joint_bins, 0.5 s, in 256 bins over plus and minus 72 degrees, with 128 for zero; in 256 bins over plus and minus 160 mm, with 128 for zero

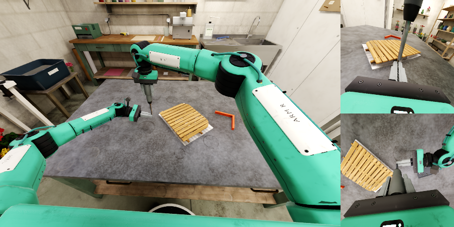R joints 104 -9 -99 52 -72 89 -119, 655 151 245, 0 0 -100, 0 100 0, 34. L joints 60 45 -77 73 -23 60 -100, 656 162 73, 0 -98 -19, -100 0 0, 2. Torso joints 560. Base. Camera 139 7 595, 72 4 -69, 5 -100 0

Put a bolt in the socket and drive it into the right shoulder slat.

128 128 128 128 128 128 128 57 128 128 128 129 128 128 129 0 128 128 128 128
